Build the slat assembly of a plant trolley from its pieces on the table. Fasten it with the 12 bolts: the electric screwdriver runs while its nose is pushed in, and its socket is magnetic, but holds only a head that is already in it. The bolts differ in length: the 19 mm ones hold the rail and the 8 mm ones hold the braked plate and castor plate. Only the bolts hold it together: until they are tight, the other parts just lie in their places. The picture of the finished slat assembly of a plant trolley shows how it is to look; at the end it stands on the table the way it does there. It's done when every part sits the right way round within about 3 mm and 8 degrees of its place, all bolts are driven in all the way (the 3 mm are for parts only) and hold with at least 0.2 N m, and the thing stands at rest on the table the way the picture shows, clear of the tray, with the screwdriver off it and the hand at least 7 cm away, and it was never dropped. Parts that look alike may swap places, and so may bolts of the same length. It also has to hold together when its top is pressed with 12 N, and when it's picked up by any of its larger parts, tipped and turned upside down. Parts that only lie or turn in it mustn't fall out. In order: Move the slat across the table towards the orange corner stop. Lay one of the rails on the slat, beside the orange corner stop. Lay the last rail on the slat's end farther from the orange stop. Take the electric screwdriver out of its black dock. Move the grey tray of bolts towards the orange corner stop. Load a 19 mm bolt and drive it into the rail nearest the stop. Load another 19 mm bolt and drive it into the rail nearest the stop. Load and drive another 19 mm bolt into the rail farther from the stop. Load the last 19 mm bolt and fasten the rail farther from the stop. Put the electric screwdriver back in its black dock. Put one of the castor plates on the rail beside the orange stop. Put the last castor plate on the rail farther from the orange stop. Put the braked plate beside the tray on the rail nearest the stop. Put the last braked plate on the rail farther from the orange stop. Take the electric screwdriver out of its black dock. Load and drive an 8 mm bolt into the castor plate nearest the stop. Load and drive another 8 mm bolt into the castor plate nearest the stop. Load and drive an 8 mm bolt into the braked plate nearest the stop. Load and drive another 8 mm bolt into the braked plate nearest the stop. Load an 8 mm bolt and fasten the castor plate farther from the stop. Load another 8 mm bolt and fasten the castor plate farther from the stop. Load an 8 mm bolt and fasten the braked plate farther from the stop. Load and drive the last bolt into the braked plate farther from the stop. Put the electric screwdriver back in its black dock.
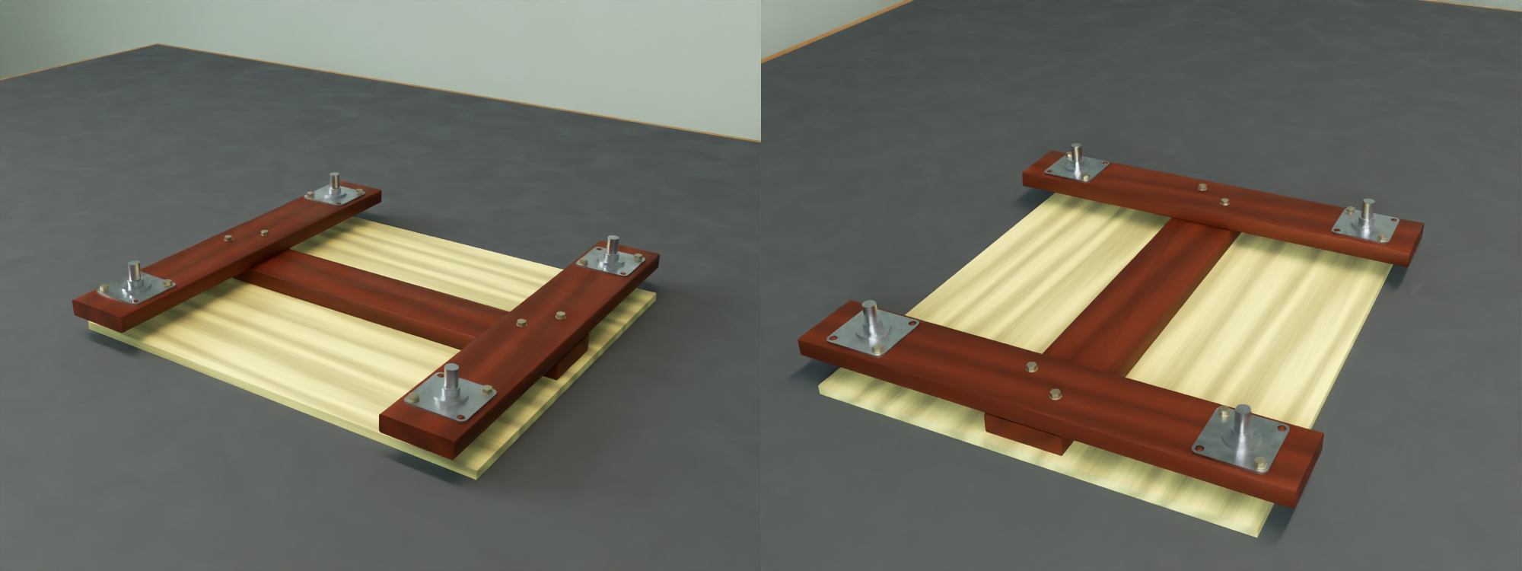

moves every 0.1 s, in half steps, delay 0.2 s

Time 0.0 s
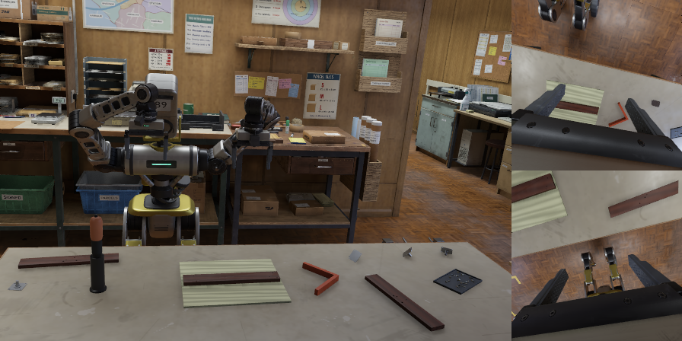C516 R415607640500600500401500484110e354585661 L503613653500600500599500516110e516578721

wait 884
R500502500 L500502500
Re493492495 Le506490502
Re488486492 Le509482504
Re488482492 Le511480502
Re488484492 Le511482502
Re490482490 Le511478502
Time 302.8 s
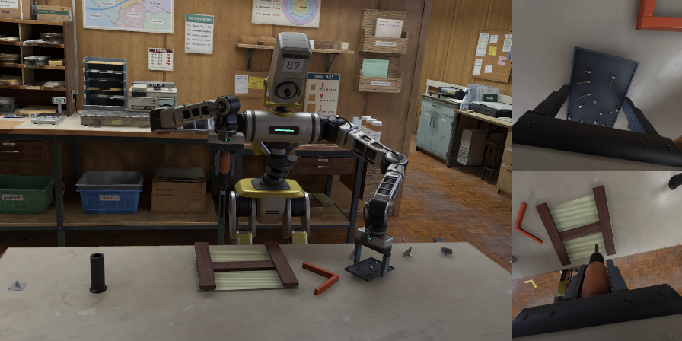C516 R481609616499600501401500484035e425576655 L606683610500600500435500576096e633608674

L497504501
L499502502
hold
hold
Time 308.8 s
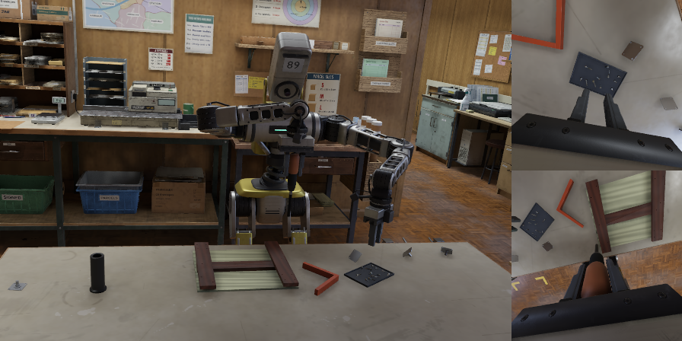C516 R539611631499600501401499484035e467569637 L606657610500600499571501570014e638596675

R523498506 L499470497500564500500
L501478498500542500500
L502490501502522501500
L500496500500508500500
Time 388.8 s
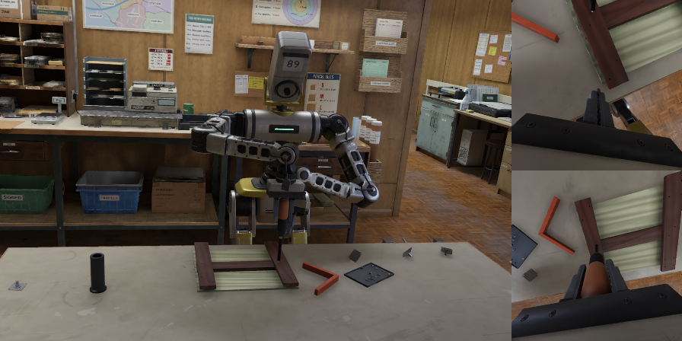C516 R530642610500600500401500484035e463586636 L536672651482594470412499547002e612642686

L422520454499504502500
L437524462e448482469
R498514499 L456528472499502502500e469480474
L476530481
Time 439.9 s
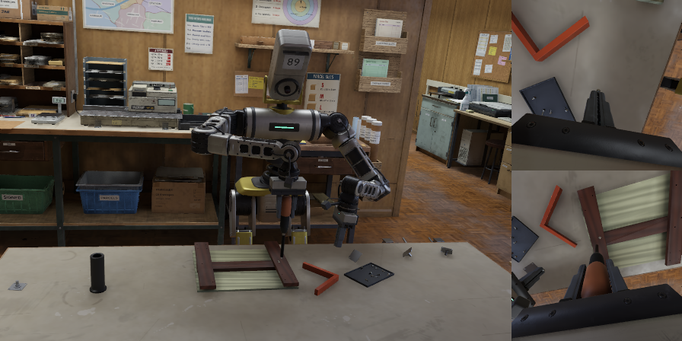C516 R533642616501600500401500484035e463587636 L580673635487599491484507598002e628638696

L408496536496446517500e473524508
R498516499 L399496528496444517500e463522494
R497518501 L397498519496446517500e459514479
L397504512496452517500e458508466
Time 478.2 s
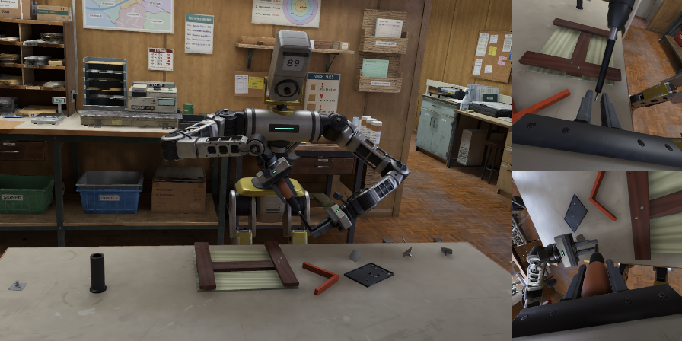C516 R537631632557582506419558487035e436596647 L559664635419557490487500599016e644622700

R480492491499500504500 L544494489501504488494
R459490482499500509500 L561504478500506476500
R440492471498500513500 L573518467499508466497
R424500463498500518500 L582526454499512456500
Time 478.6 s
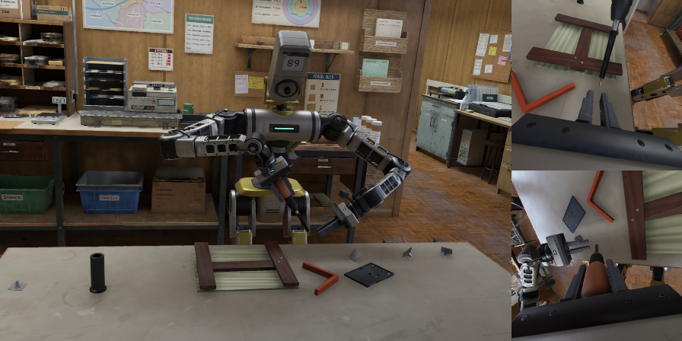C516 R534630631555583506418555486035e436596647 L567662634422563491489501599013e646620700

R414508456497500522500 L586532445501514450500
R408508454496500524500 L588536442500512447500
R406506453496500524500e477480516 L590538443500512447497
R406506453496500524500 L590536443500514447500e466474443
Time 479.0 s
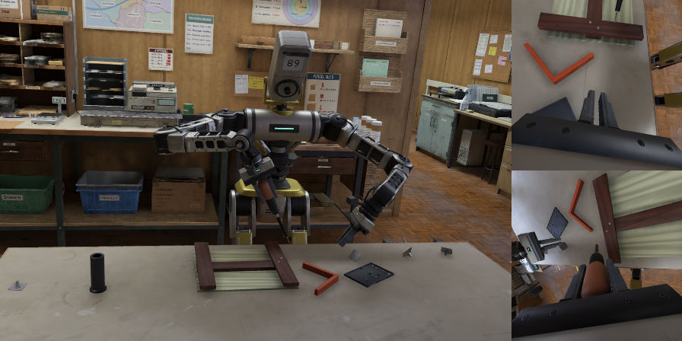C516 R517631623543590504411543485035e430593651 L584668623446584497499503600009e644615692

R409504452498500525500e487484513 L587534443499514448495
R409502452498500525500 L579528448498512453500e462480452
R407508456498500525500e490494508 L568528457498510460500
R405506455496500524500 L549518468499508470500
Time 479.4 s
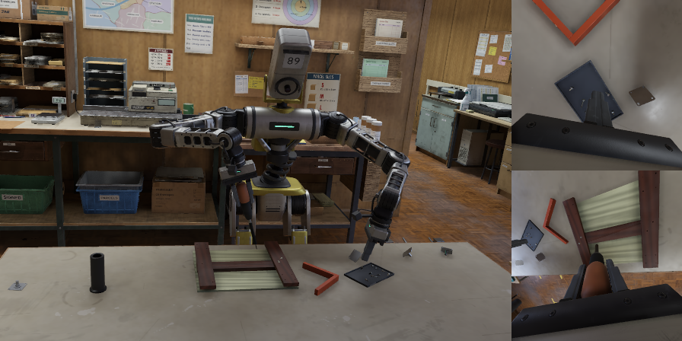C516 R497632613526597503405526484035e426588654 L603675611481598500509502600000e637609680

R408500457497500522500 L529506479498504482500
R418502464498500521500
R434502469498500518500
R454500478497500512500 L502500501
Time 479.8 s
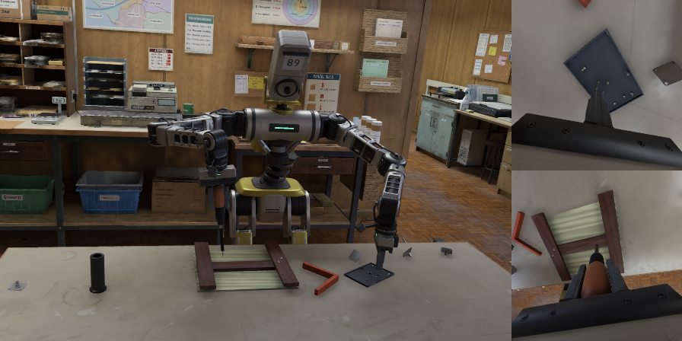C516 R477633603509600501402509484035e424587655 L612679605500600500514500599000e632609673

R473500486497500508500 L502500501
R488498492
hold
R502498501
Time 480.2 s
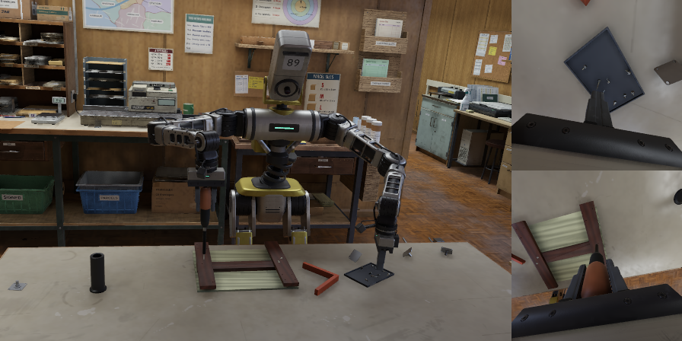C516 R468634599501600499401501484035e423587656 L612679605500600500514500599000e632608673

hold
hold
hold
hold
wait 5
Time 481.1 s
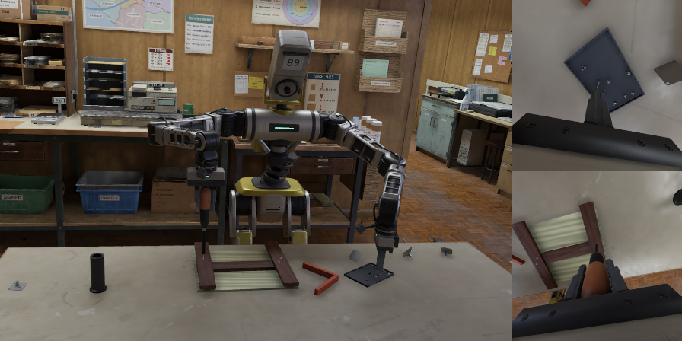C516 R468634599501600499401501484035e423587656 L612679605500600500514500599000e632609673

hold
hold
hold
hold
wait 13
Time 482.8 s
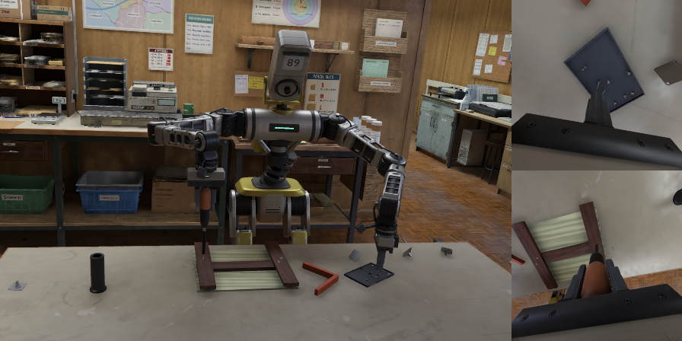C516 R468634599501600499401501484035e423587656 L612679605500600500514500599000e632609673

hold
hold
hold
hold
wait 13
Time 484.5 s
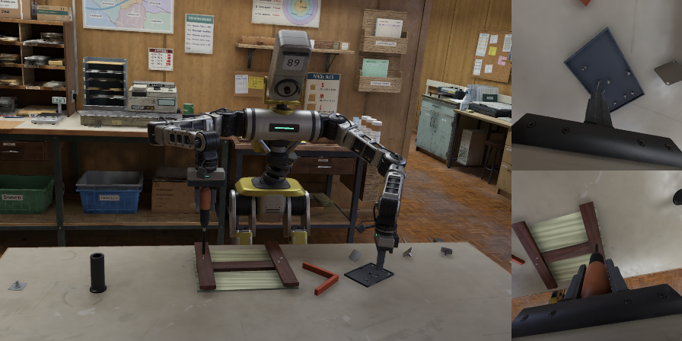C516 R468634599501600499401501484035e423587656 L612679605500600500514500599000e632609673

hold
hold
hold
hold
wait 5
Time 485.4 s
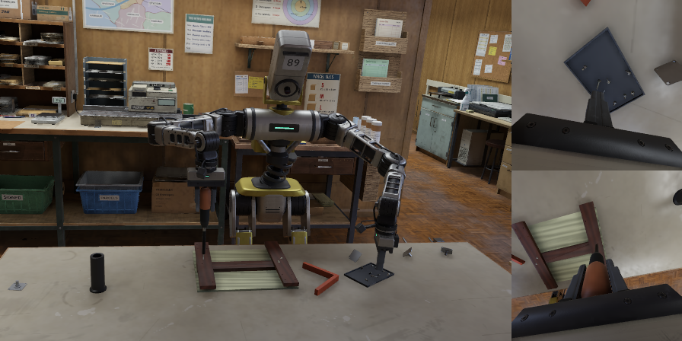C516 R468634599501600499401501484035e423587656 L612679605500600500514500599000e632609673

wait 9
L498502499
L493504500500502500500
L486510500
L478516500
L477520499
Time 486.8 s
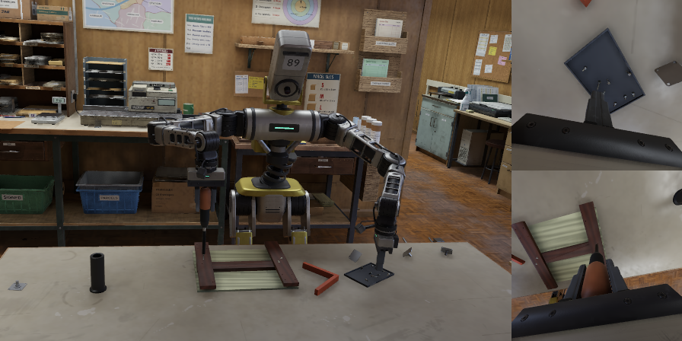C516 R468634599501600499401501484035e423587656 L612679605500600500514500599000e631609673

L484520499
L494518498500502500500
L500514500
L500508500500500500500
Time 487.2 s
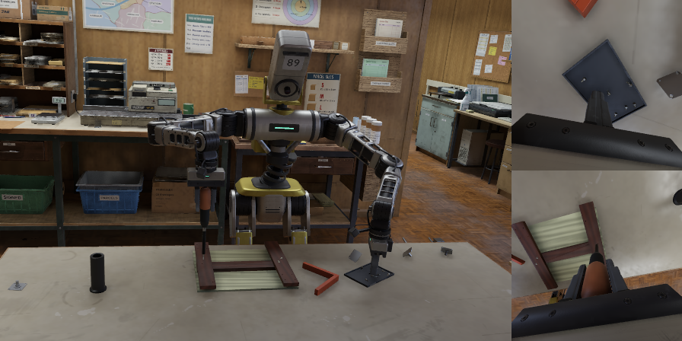C516 R468634599501600499401501484035e423587656 L607683605500600500515500599000e629611672

L499506502
hold
L501506503
hold
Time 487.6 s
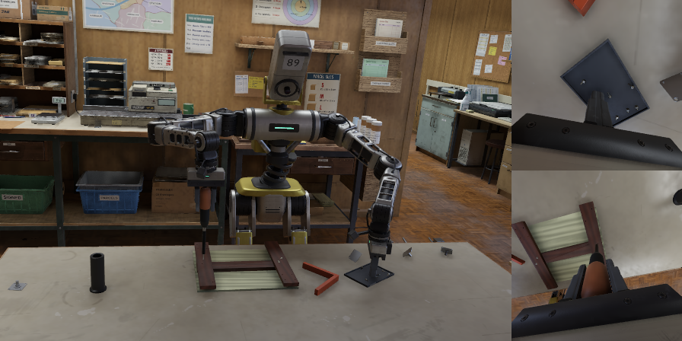C516 R468634599501600499401501484035e423587656 L607685605500600500515500599000e628611672

hold
hold
hold
hold
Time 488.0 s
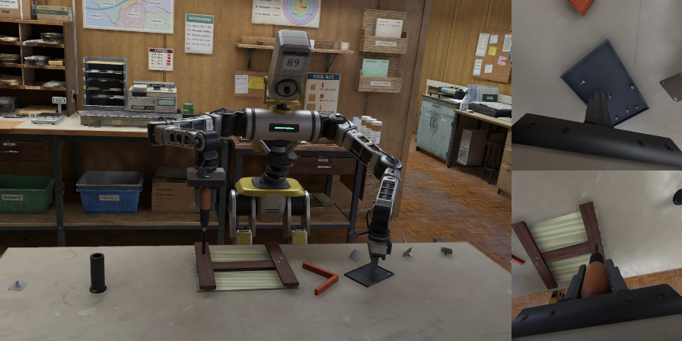C516 R468634599501600499401501484035e423587656 L607685605500600500515500599000e628611672

hold
hold
hold
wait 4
L499506502
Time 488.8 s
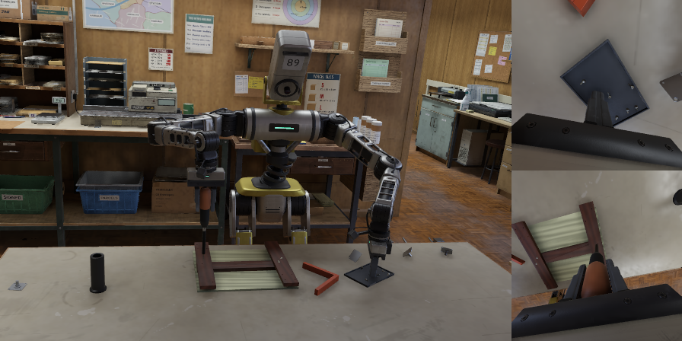C516 R468634599501600499401501484035e423587656 L607685605500600500515500599000e628611672

L496506502
L492506502
L488506504
L483506503
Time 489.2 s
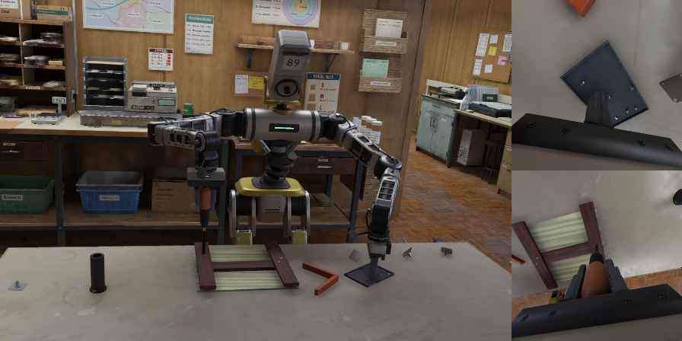C516 R468634599501600499401501484035e423587656 L607685605500600500515500599000e628611672

L485506504
L485506504
L485506504
L483506503
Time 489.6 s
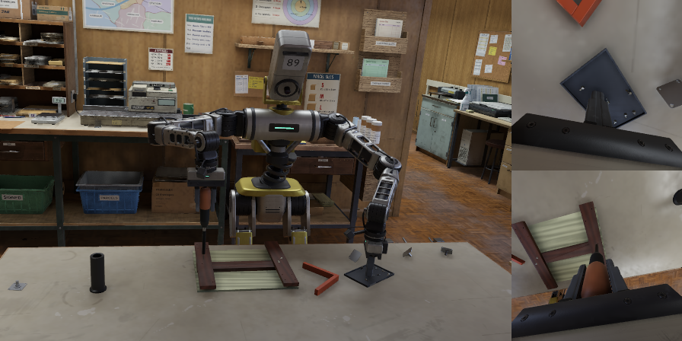C516 R468634599501600499401501484035e423587656 L604685605500600500515500599000e627612671

L484506501
L484506501
L485506504
L485506504
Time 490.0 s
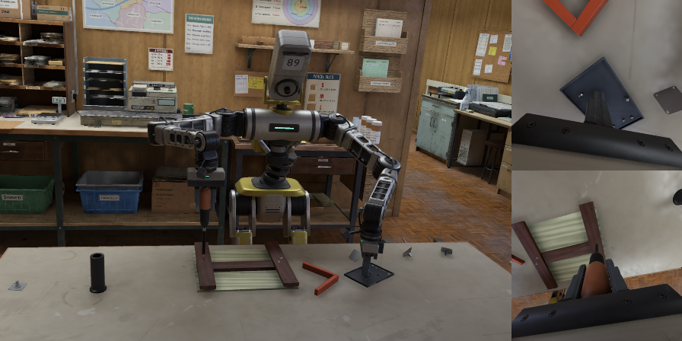C516 R468634599501600499401501484035e423587656 L601685606500600500515500599000e627612671

L488506504
L491504503
L496500502
L502496501
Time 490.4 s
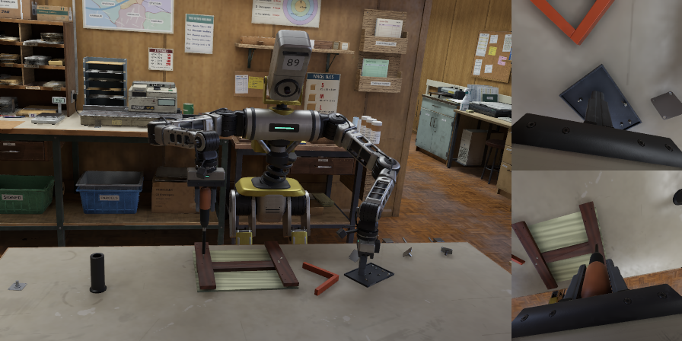C516 R468634599501600499401501484035e423587656 L598685606500600500515500599000e626612671

L506490502
L512484501500500500514
L517478500500500500508
L523480499
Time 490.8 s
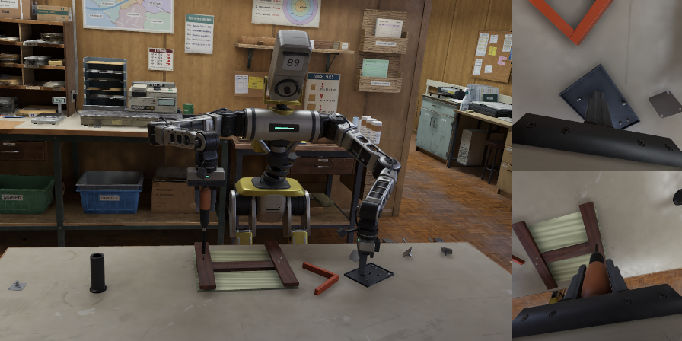C516 R468634599501600499401501484035e423587656 L599683607500600500515500599000e627612671

L522488500500500500496
L514494500
L507498500
hold
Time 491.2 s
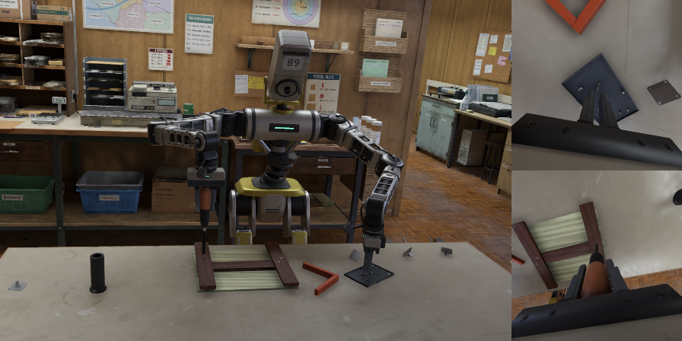C516 R469634599501600499401501484035e423587656 L603680607500600500515500599010e629610672

hold
hold
hold
hold
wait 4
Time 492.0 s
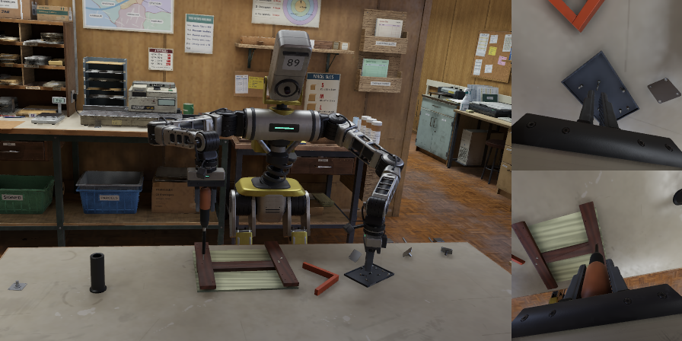C516 R468634599501600499401501484035e423587656 L603680607500600500515500599010e629610672

hold
hold
hold
hold
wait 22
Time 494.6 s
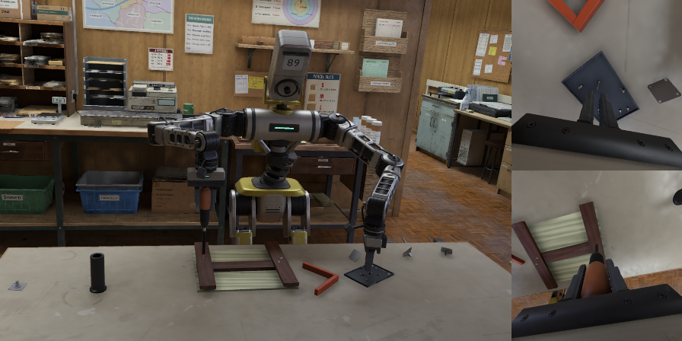C516 R468634599501600499401501484035e423587656 L603680607500600500515500599010e629610672

hold
hold
hold
hold
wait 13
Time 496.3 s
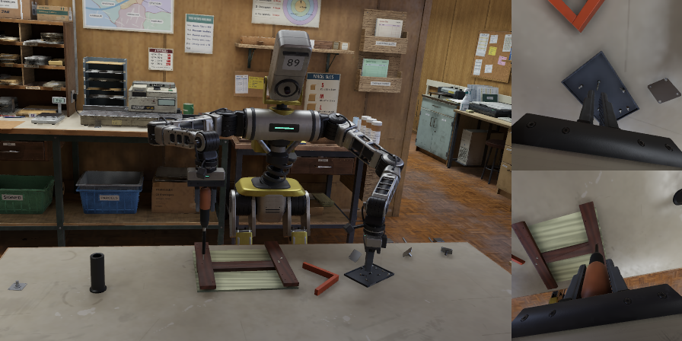C516 R468634599501600499401501484035e423587656 L603680607500600500515500599010e629610672

hold
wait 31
R500500500 L499502502
R499506502 L494508501
R498512503 L492516502
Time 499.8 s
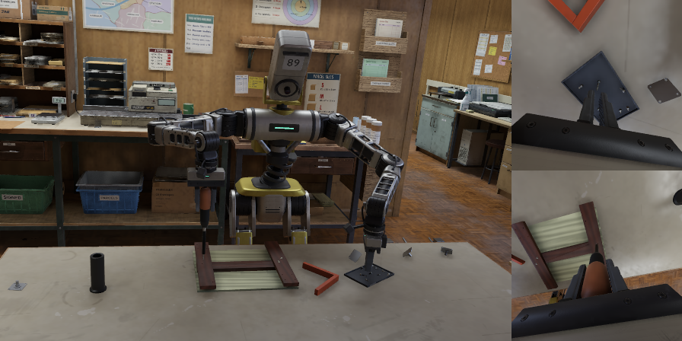C516 R468634599501600499401501484035e423587656 L603680607500600500515500599010e629610672

R498516503 L493522500
R498516503502500501500 L494522498
R497512501 L496518499
R498508499 L497514501
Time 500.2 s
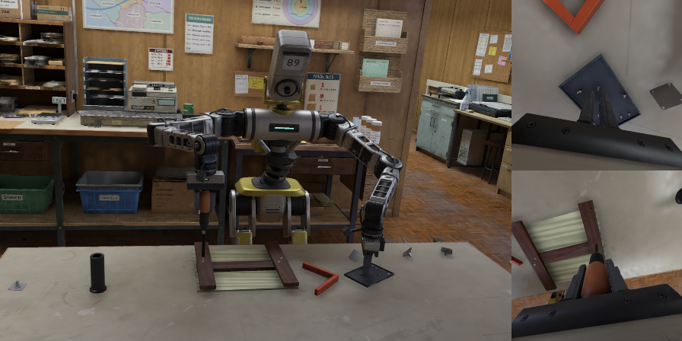C516 R468637599501600499401501484035e423588656 L602684607500600500515500599010e628611672

R500504500 L500512500
L500508500
L500506500
L499506502
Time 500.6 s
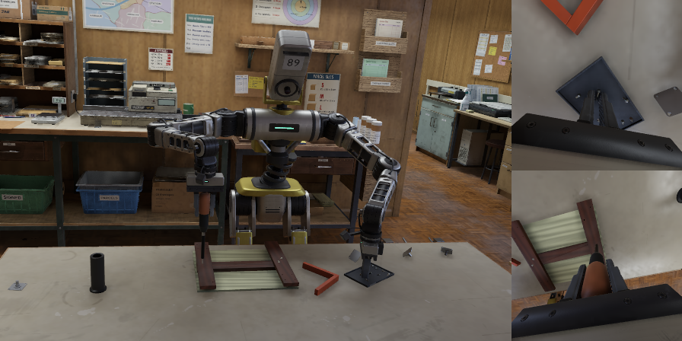C516 R468638599501600500401500484035e423588656 L601686607500600500515500599010e627613671

hold
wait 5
R498502499
R497498498
hold
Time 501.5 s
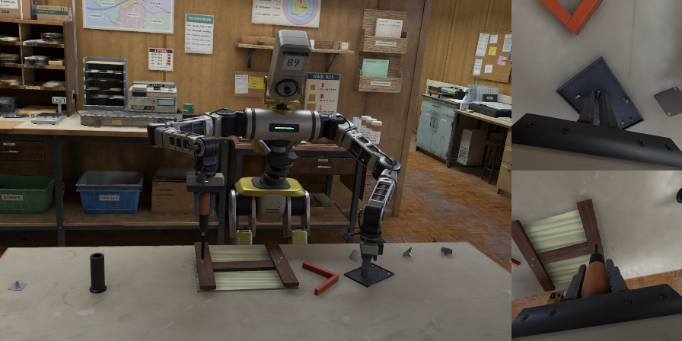C516 R468638600500600500401500484035e423588656 L601686607500600500515500599010e627613671

hold
R501502498
R501504498
R500504500
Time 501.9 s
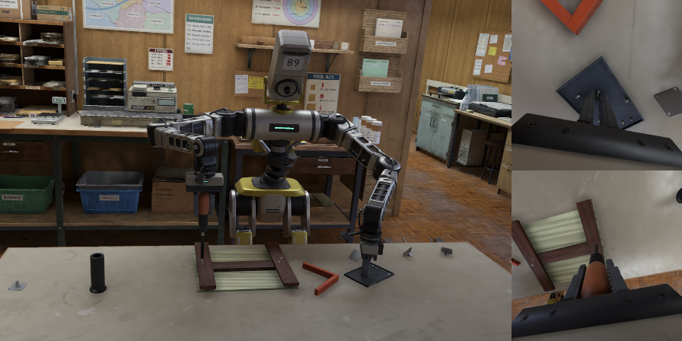C516 R467638599501600500401501484035e423588656 L601686607500600500515500599010e627613671

hold
R500498500
hold
hold
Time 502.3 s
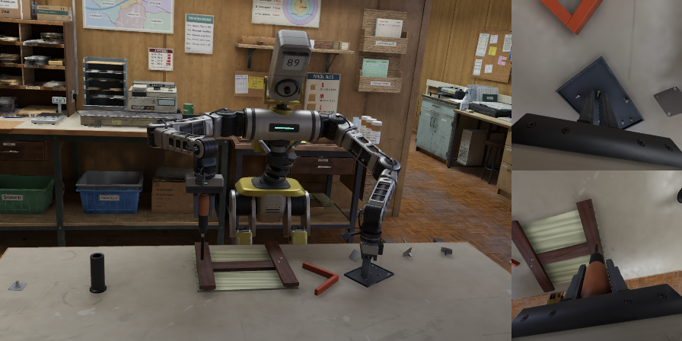C516 R467639599501600500401501484035e423589656 L601686607500600500515500599010e627613671

hold
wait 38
L499508502500500500490
R500504500
R500510500 L499506502
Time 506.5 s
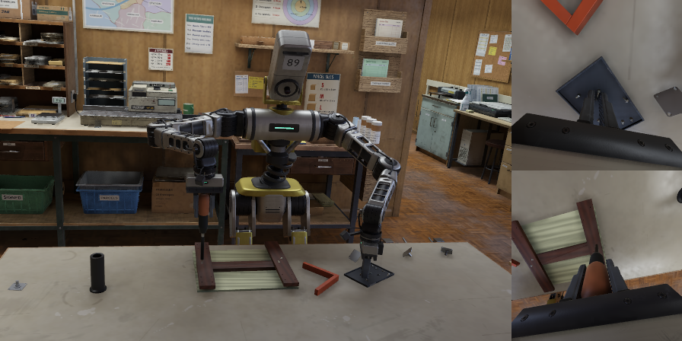C516 R467639599501600500401501484035e423589656 L601686607500600500515500599010e627613671

R500514500 L499498502
R500516500 L496490502501500503500
R500514500 L484474499500498507500
R499516502 L465464498499496512500
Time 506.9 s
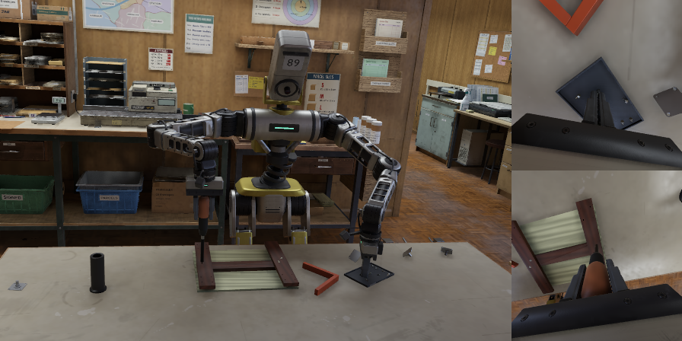C516 R468641599501600500401501484035e423589657 L601686607500600500515500599002e627612671

R500516500 L439460497501494520500
R500514500 L419460498502492526500
L405464501501490530500
L400470502501490534500
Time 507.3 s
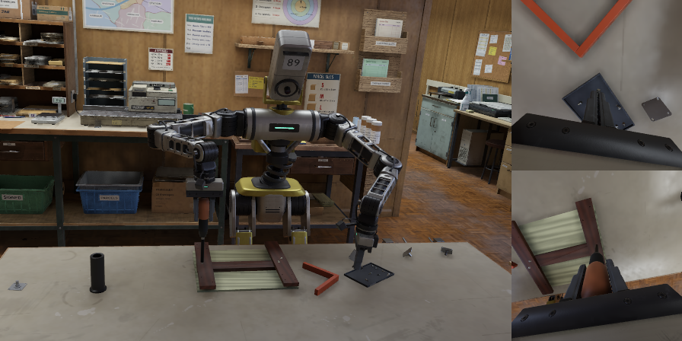C516 R468642599501600499401500484035e423590657 L592678607488599500512502599002e628611671

R500514500 L391474500500490536500
R502514501e499496502 L385476502500490536500
L387480505501488534500
L390484505502488536500
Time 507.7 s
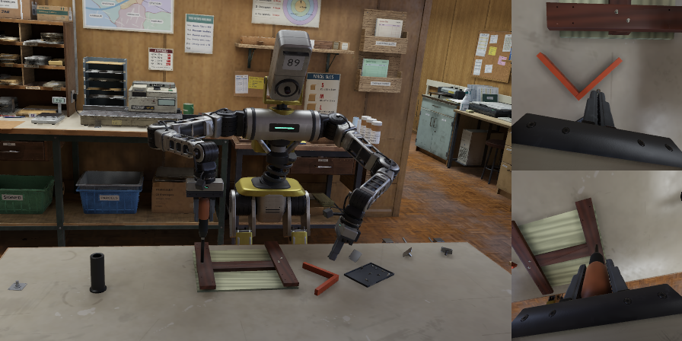C516 R468642599500600500401500484035e423590656 L569672607465594498504503600002e625613670

L393490504501488537500
R499514502 L394494503500490536500
L395498501500490532500
L396502499501490527500
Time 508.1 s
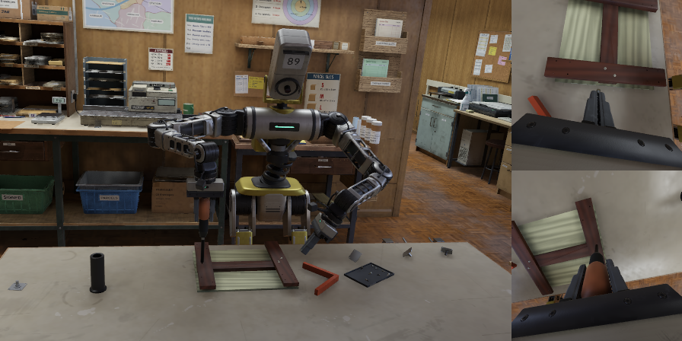C516 R468642599500600499401500484035e423589656 L546669608442581495494502600002e619619670

L398510501498494521500
R501512503 L400518502498496513500
L408524503500498507500
L426526503499498504500
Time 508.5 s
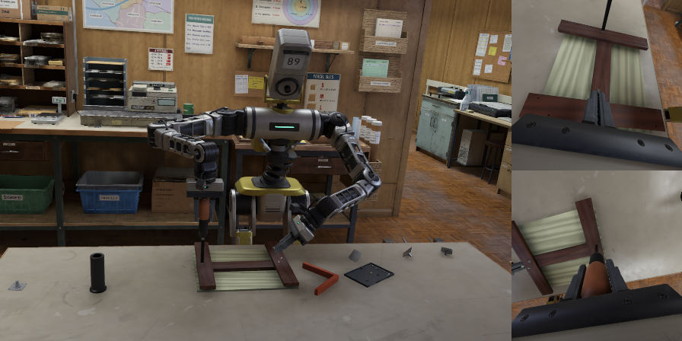C516 R468642599500600499401500484035e423589656 L524670609428569491489501599002e610626670

R500512500 L450530502
L472532502
R502514501 L487530501
R501514503 L494524501502500501500
